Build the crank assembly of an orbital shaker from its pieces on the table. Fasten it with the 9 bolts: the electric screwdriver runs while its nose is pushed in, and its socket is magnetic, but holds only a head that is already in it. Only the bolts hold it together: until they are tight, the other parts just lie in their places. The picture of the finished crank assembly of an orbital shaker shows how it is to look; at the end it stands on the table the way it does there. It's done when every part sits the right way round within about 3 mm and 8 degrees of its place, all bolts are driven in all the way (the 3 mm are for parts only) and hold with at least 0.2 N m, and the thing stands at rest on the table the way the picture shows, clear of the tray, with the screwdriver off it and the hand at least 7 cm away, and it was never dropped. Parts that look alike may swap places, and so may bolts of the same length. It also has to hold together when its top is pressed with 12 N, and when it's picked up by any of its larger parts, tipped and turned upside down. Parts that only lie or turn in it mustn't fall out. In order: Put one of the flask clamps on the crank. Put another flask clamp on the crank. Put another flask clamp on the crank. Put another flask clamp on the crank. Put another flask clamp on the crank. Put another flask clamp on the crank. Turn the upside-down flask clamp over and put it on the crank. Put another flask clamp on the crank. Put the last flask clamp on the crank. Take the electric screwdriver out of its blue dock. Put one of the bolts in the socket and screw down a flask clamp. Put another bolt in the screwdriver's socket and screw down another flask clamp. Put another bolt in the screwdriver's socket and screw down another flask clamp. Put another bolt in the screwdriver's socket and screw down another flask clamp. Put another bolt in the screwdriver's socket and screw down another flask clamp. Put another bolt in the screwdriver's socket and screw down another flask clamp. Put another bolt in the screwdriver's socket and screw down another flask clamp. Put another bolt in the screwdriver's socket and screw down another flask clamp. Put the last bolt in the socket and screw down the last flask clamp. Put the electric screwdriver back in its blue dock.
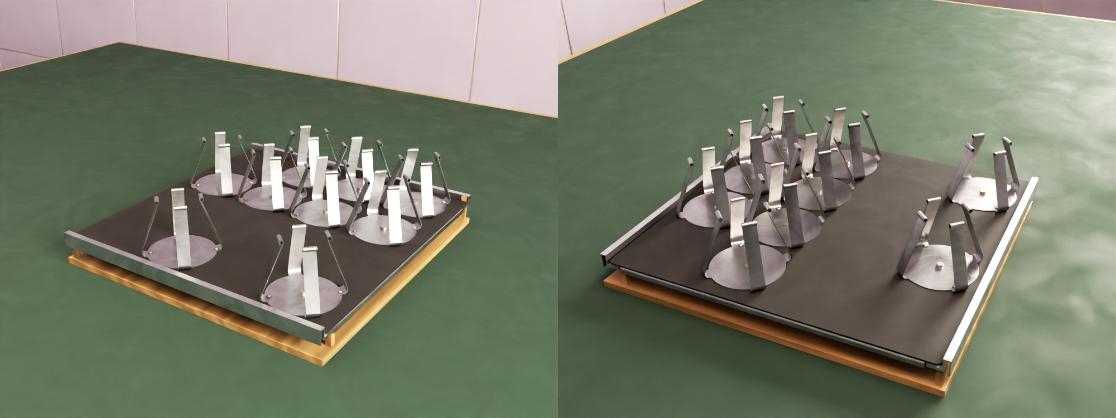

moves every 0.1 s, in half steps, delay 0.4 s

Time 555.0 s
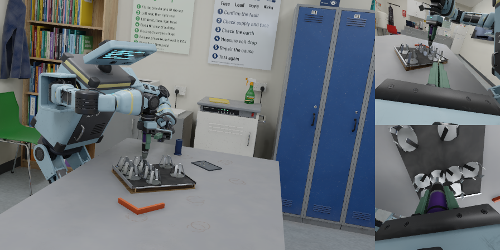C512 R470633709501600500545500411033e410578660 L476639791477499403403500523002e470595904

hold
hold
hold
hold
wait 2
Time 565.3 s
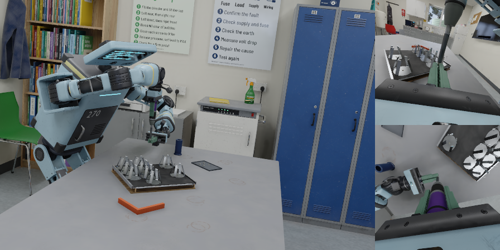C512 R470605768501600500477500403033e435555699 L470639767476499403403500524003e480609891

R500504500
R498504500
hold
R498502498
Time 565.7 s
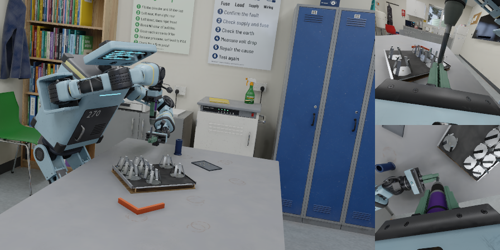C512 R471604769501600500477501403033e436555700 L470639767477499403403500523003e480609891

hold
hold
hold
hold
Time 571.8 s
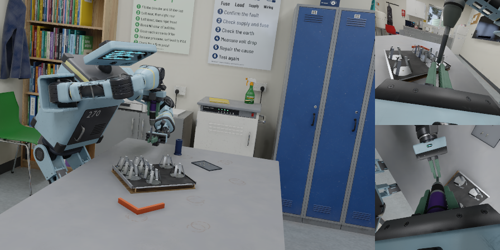C512 R470605768501600500597499476033e438564700 L470639767477499403403500523008e480609891

hold
hold
hold
hold
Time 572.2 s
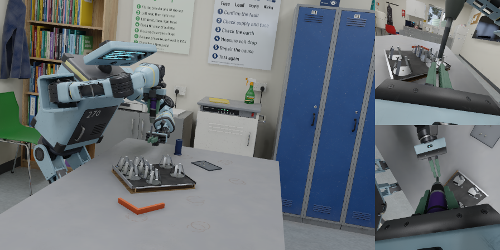C512 R470602768501600500597499476033e438562700 L470639767477499403403500523008e480609891

hold
hold
hold
hold
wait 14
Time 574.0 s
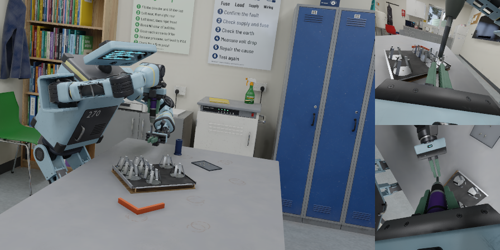C512 R470602768501600500597499476033e438562700 L470639767477499403403500523008e480609891

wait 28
R497498494500504500500 L500500504
R494500481500510500500e490496479 L503500510
R491504459500520500500 L508500519502500498500
R485508436500534500500 L517502526505500495500
R483510418502546500500 L531506528510502485500
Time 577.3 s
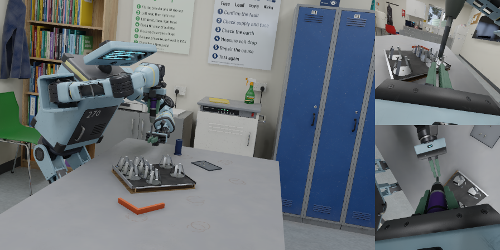C512 R470602768501600500597499476033e438562700 L470639767477499403403500523008e480609891

R483512405500554500500 L547514526517502474500e505452509
R484516399500558502500 L560518519522504464505
R484518397500558500500 L569524512529508457500
R483524403500554500500 L576526507531510455500
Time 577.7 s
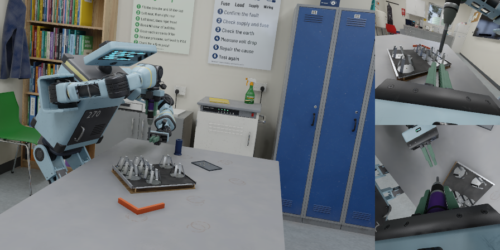C512 R468603760501600500592499462033e434562692 L472639771477501403403501523008e479606894

R486522416500548500500 L584520504532512453500
R489530438500536502500 L586522506534516454500
R492542463498522502500 L583524510535520456500e540440454
R496550483498510500500 L581524511535522458500
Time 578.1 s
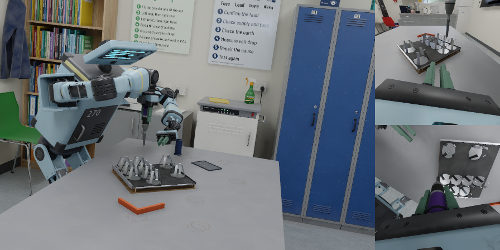C512 R464607736501600501565500424033e423564674 L486644775476526407408524530013e482596894

R498552496500504500500 L579520511535524458500
R498550502 L579518511535526460500
R498540504 L579516511535528462500
R500528502 L577516513536532464504e527480441
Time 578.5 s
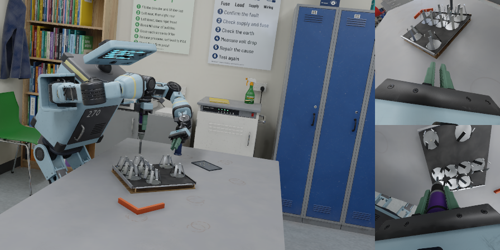C512 R462616724501600500545500411033e415568665 L504649777479556420425543550013e489585886

R500514498e498504498 L575516515536534468500
R500504498 L575516515537534472500e524484428
Re496488500 L582508507537536472500
L579520513539538476500e520504412
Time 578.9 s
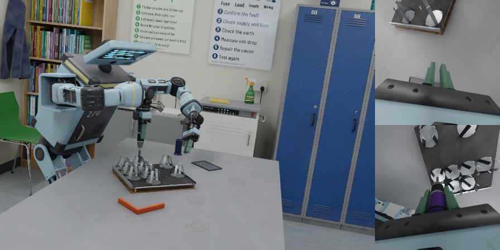C512 R462626725501600500544500410033e415574664 L521653779484579441451546574014e496576874

R502494500 L585506510537540478500e516518415
L571526516538536484500
L563524509532532488500
R502492500500500498500 L550520506523526491500
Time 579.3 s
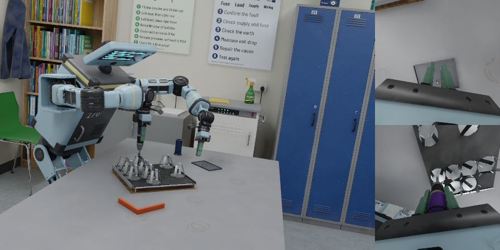C512 R462627724501600500544500410033e415576663 L539656782491595469482529594017e501572858

L528528503517516494500
R500498500 L514528502508508497500
L504524502
L502516502
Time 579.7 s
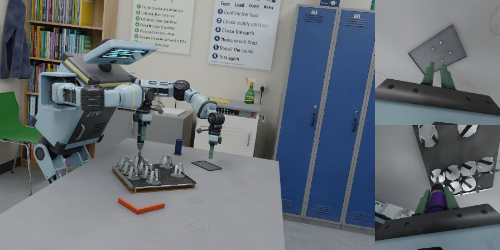C512 R462627724501600500544500410033e414575663 L554659785497600494509506599017e504576840

L500506500500500498500
hold
hold
hold
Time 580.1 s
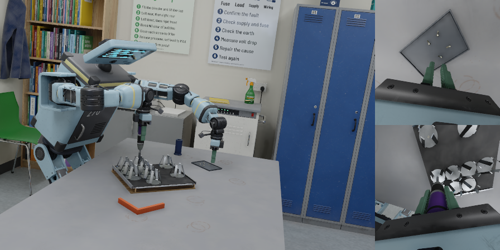C512 R462627724501600500544500410033e414575663 L557664786499600500515500599017e503581832

hold
hold
hold
hold
hold
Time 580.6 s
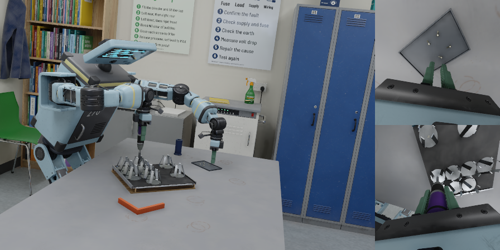C512 R462627724501600500544500410033e414575663 L557665786499600500515500599017e503581832

hold
hold
hold
hold
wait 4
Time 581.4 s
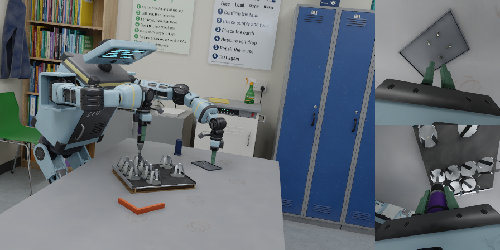C512 R462627724501600500544500410033e414575663 L557665786499600500515500599017e503581832

hold
hold
hold
hold
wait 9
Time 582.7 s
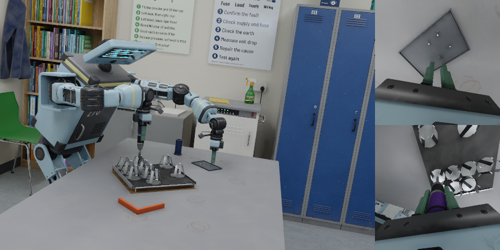C512 R462627724501600500544500410033e414575663 L557665786499600500515500599017e503581832

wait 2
L498500500500494500500
R500500500 L498500500500482500500
R498504500 L496500500500464500500
R498508500 L492498497500446500500
R500508500 L490496497500434500503e501500508
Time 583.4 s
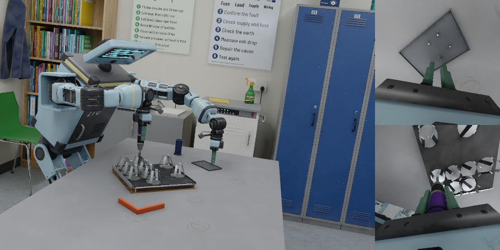C512 R462627724501600500544500410033e414575663 L557665786499600500514500599017e503581832

R500506500 L489496495500428500500
R500504502 L489498495500428502496
R498502502 L489496493500428500500
L489494495500428500495
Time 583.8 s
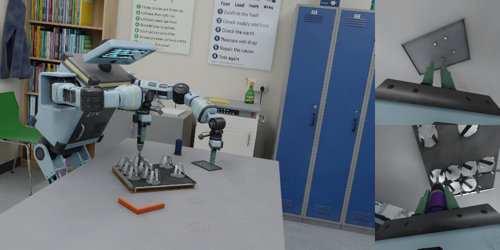C512 R462629724501600500544500410033e414575663 L556664785500600501483499599017e504580833

R498500498 L487494494500428500500e501496510
R500500496 L489496495500428500500
R502500496 L489498493500428500500
L491494491500428500500
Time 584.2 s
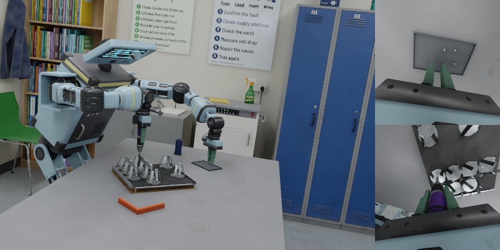C512 R462630724501600500544500410033e414576663 L554664784499600501435499576014e504580834

R502502504 L489498491500428500500
L489496493500428500503
R498500504 L488496497500428500500
R496498500 L490496497500428500495e501496508
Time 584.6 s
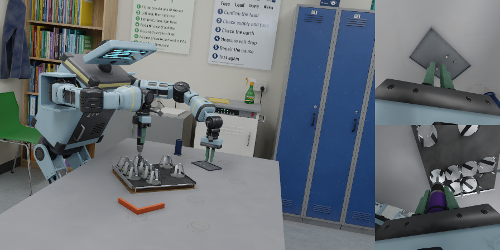C512 R462630724501600500544500410033e414577663 L551663783499600501405499532014e504578835

R496500496e496500496 L491498495500426500500
R500500496 L489498495500426500500e499500506
L491492493498428498500
R504502500 L488502497500430500500
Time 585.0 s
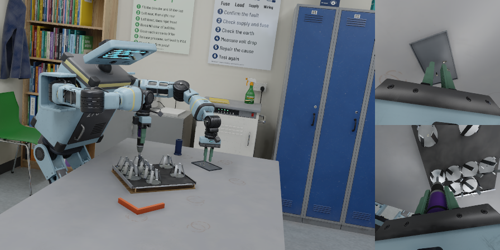C512 R462630724501600500544499410033e414577663 L549662781499600501402499478014e504576835

R502500502 L491498495500428500500
L491494493500428500503
R498498502 L491496495500428502500
L491496495500428500496
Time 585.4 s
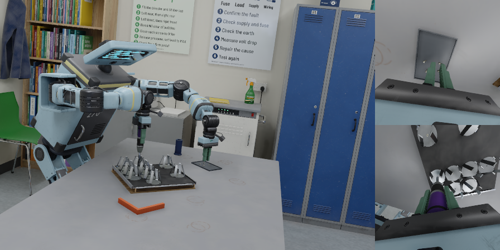C512 R462631724501600500544500410033e414576663 L547662780500600500428500431012e504576836

R498500498 L491496493500428500500e501506506
L491496493500428500500
L490496497500428500500
R500500500 L491492493500428500500
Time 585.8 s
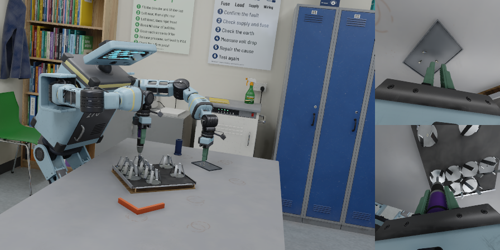C512 R462631724501600500544500410033e414577663 L545661779499600500474500404014e504574835

L489498493500430500500
R500498502 L491506495500440500500
L492518497500458500500e500518502
Re500498502 L494528499500474502500
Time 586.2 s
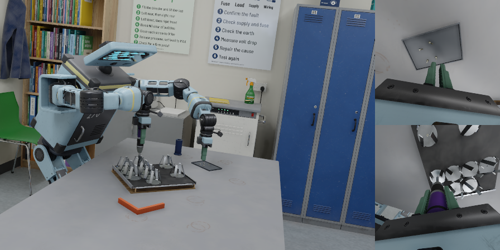C512 R462631724501600501544500410033e414577663 L543659778500600500527500404010e504574836

L500526500
L498526502
hold
hold
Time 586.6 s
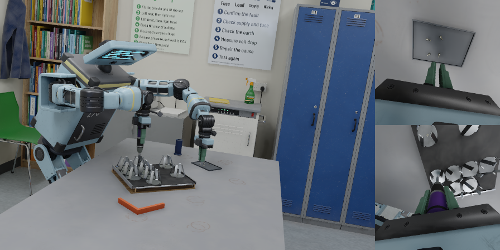C512 R462630724501600500544500410033e414576663 L541661776500600501562501421010e504574835

hold
hold
hold
hold
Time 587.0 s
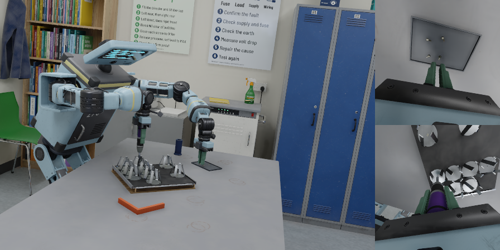C512 R462631724501600500544500410033e414577663 L541665777499600500564501423010e504578835

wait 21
L502500500500496500500
R502502500 L508496503500484500500
L517490508500470500500
R502506500 L529486513500450500500
R502508500 L536484518500434500500
R502510500 L536482518500430500500
R502510502 L534486516502434500500
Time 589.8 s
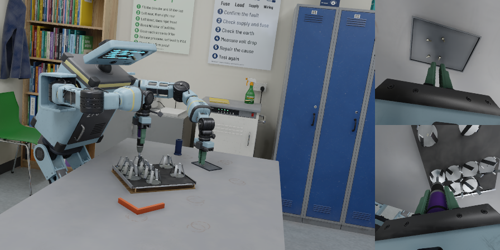C512 R462631724501600500544500410033e414577663 L541665777499600500567501426010e504578835

L525500511502450500500
R502508502 L515516508500468500500
R500508502 L508522503500484498500
L502518500
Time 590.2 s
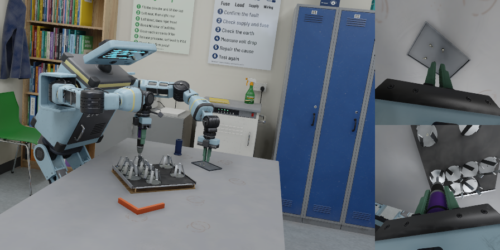C512 R462631724501600500544500410033e414577663 L547662780499600500590501456010e504577835

R498508502 L500512500500500500500
hold
R498508500
hold
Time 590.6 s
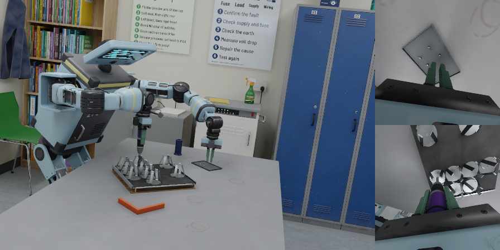C512 R462632724501600499544499410033e415578664 L552663782499600501599501488010e504579834

R496508498
hold
R498508498
hold
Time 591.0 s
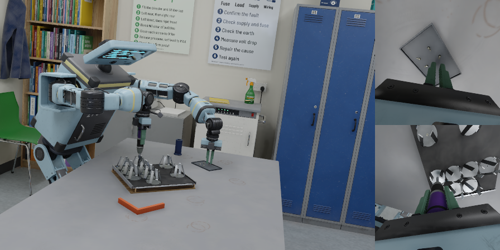C512 R462632724501600500544499410033e414578663 L552665782499600501599501489010e504580833

R498508498
R500508498
hold
R500508498
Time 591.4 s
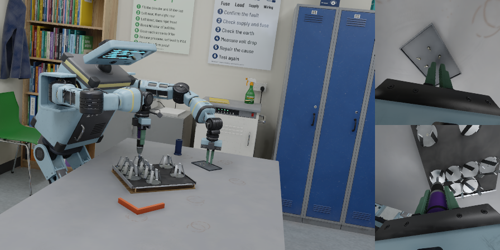C512 R462632724502600500544500410033e414578663 L552665782499600501599501488010e504580833

R500508498
R502508498
R502508498
R502508498
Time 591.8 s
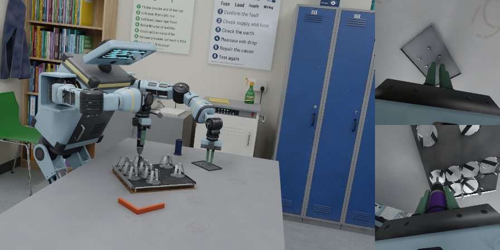C512 R462632724501600501544500410033e414578663 L552665782499600501599501488010e504580833

R502508500
hold
R502508500
R502508500
